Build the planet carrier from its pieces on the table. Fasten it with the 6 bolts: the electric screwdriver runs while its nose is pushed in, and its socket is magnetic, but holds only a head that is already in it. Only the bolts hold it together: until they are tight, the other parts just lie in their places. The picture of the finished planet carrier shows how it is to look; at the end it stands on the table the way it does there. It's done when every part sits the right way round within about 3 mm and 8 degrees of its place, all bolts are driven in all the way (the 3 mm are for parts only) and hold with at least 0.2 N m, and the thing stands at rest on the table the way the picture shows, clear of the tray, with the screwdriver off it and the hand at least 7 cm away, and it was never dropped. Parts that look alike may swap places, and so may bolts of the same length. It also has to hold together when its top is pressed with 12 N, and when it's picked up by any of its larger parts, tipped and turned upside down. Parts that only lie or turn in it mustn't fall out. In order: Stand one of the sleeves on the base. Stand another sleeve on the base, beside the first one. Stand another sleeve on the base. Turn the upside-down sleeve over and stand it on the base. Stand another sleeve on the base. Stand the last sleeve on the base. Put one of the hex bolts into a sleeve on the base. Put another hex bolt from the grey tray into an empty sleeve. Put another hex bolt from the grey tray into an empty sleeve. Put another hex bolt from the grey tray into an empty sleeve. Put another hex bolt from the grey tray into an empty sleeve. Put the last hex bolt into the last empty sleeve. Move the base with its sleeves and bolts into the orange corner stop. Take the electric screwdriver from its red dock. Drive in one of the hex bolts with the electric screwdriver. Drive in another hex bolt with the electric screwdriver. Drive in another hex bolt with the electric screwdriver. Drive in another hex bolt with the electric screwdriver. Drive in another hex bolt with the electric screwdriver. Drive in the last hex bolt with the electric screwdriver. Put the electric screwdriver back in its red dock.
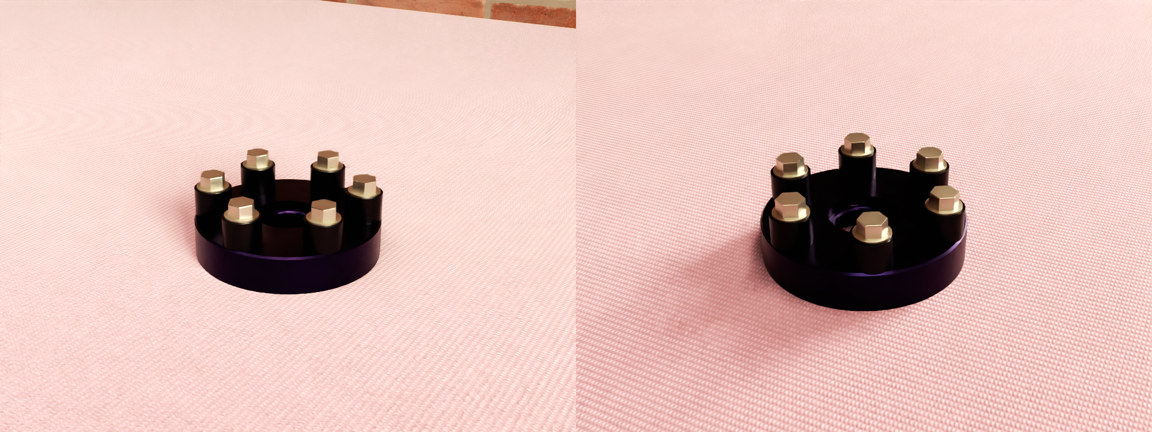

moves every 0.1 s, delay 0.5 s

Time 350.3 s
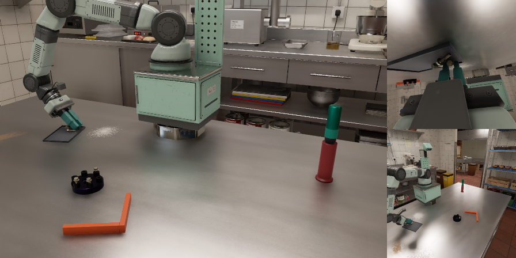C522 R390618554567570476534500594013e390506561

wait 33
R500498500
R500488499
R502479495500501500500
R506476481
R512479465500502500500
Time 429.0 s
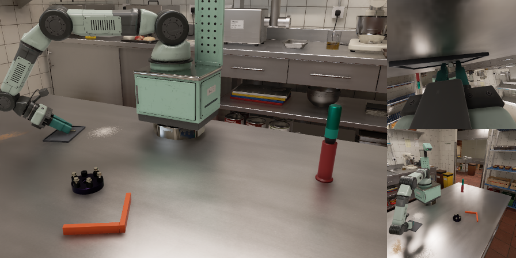C522 R384618548579557523473500596022e389521538

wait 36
R500497500500499501500
R500491499500497502500
R501486498499493503500
R502486496497487505500
R503487493496484507500
R505488491496483508500
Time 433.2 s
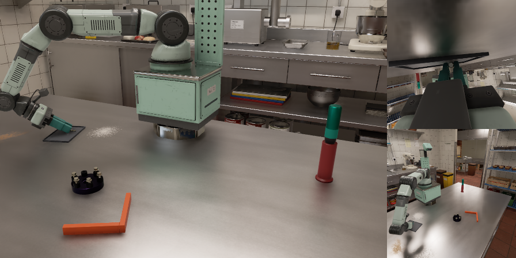C522 R384618548579557523473500596013e389521538

R506488488496483508500
R506489486496483507500
R507489484495482507500
R509490483494482507500
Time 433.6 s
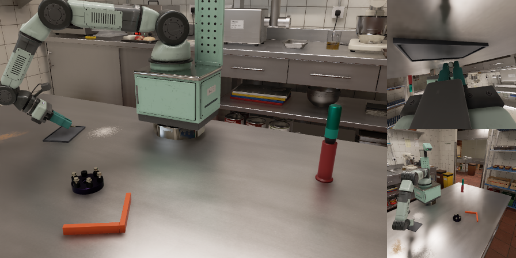C522 R385613547572563531460500592013e391513535

R509490481494482506500
R509491480494483506500
R510491478493483505500
R512491476492483505500
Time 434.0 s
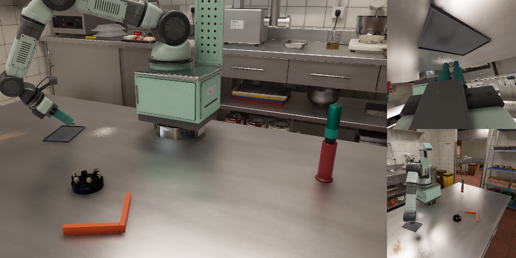C522 R387608542555572543439500579013e397499526

R512492475492483504500
R512492475492483504500
R512493474492483504500
R513494473492483503500
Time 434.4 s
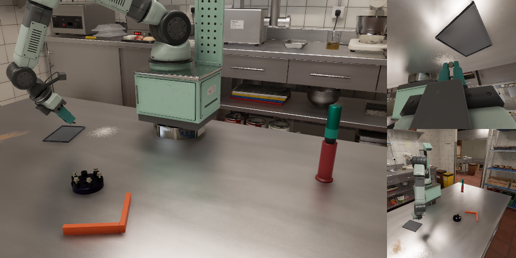C522 R391604534536580548420500560013e406487520

R513494473492483502500
R513495473491483502500
R513496472491482502500
R513496472491482501500
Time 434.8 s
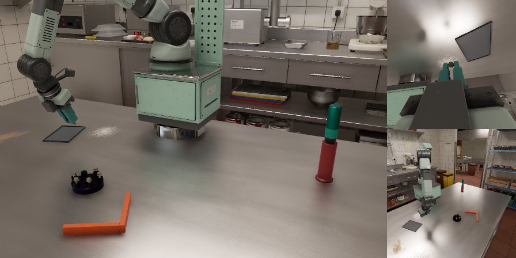C522 R396601524519587545408500539013e415477515

R513497472491483500500
R513497471491483499500
R513498471491483499500
R512497472491483499500
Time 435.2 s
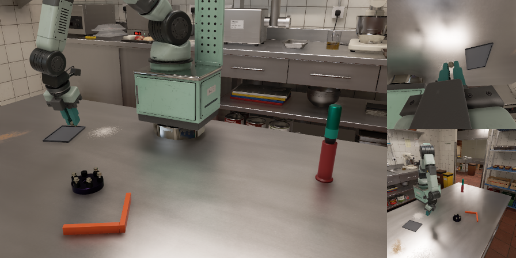C522 R402598512505593536401500514013e423470512

R512498473491483498500
R512499472491483497500
R512500472491484496500
R512500469490485496500
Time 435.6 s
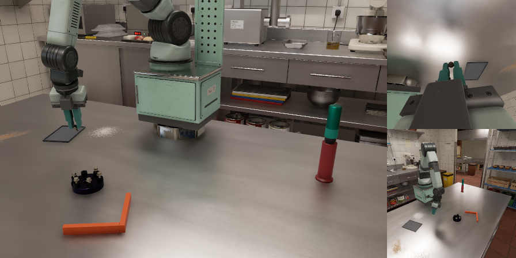C522 R407597500498597524401500488013e429466511

R514502464489489495500
R517504457486495493500
R518508455483498491500
R515510459482500490500
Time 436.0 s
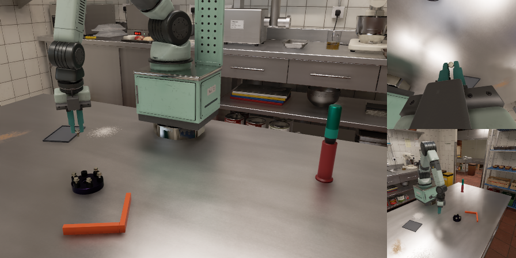C522 R412597489496599511407501464013e430464512

R511513469482500490500
R508515477482501490500
R505515486485501492500
R502515494490500495500
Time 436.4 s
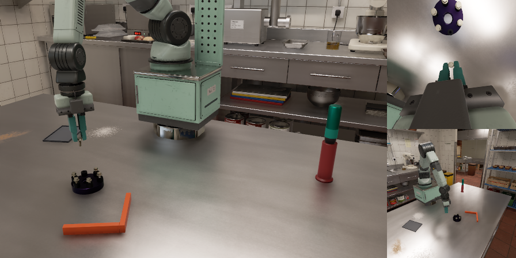C522 R419598473504600493412500452013e426466514

R500512499495500497500
hold
hold
hold
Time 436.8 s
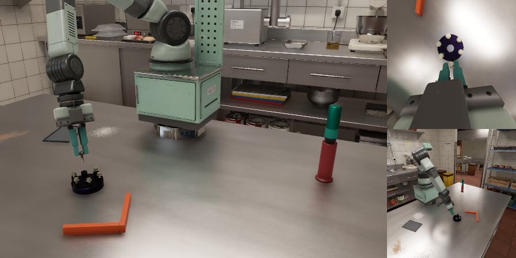C522 R423603460518593469412501452013e412477520

hold
hold
hold
hold
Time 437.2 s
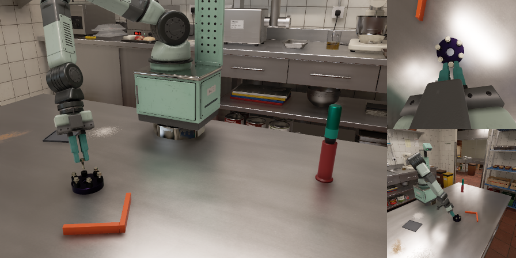C522 R423607460521590463412501452013e404485524

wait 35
R500501500
R500503500
R501504500
R501504499
hold
R500502500
hold
R500502500
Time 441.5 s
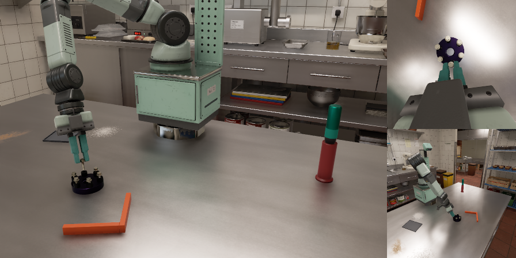C522 R423608460521590463412501452013e404485524

hold
R499502500
R499502500
hold
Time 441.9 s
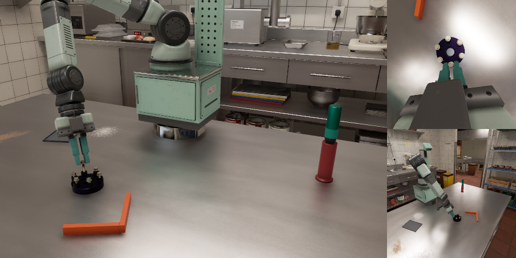C522 R424609460521590463412501452013e404486523

R500501500
R500502500
R500502500
R500503500
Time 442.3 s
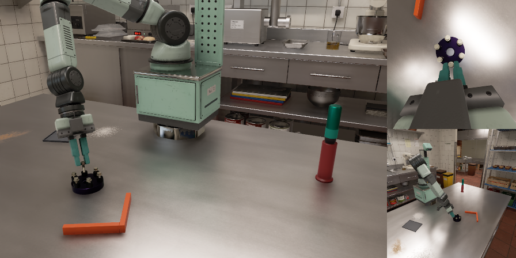C522 R424610460521590463412501452013e404487523

R500504500
R500504500
R501504500
R501505500
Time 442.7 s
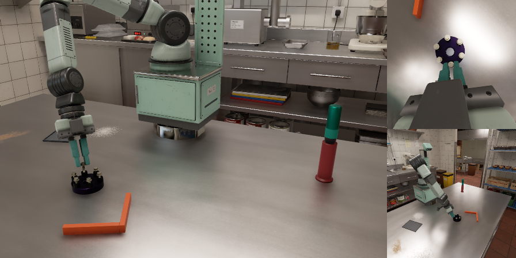C522 R424611460521590463412501452013e404487522

R500505500
R500504500
R500503500
R500502500
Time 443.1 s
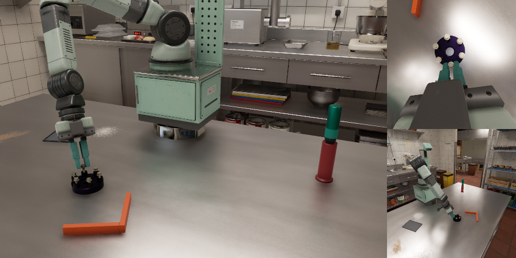C522 R424612460521590463412501452013e404488522

R500501500500500500517
hold
hold
hold
